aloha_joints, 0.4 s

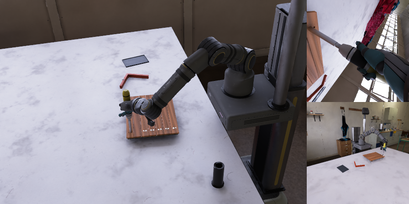R joints -39 52 -20 80 -63 66 47, 567 23 930, -17 -91 -38, 98 -17 -4, 0, tips 56 80 66, 17 26 62, 4 23 52. Torso joints 531. Base. Camera 614 1220 1802, -10 -80 -59, -98 17 -6
[-0.688, 0.914, -0.355, 1.398, -1.106, 1.155, 0.821, 0.00, 0.056, 0.080, 0.066, 0.017, 0.026, 0.062, 0.004, 0.023, 0.052, 0.531, 0.000, 0.000, 0.000]

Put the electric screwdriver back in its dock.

[-0.849, 1.072, -0.420, 1.358, -1.190, 1.374, 0.973, 0.00, 0.054, 0.080, 0.067, 0.018, 0.025, 0.057, 0.004, 0.027, 0.049, 0.531, 0.000, 0.000, 0.000]
